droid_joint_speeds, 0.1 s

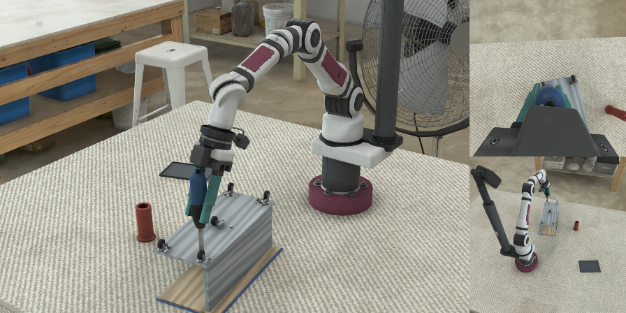R joints -3 40 66 -22 62 -2, 582 10 228, 37 -6 -93, -15 -99 0, 32. Camera 1475 824 887, -71 -57 -41, -61 79 -3

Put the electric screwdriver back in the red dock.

[0.00, 0.00, 0.00, 0.00, 0.00, 0.00, 0.71]
